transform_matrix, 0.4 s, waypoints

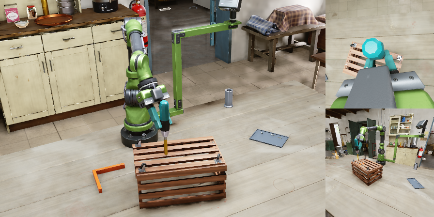R 429 -68 313, 59 9 -80, 14 -99 0, 29. Camera 1514 -548 981, -81 36 -46, 42 90 -4
matrix: 0.791 0.145 0.594 0.429 0.113 -0.989 0.091 -0.068 0.601 -0.005 -0.799 0.313; gripper: 0.029

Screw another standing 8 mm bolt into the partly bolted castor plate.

matrix: 0.714 0.438 0.546 0.430 0.352 -0.899 0.261 -0.146 0.606 0.006 -0.796 0.312; gripper: 0.000
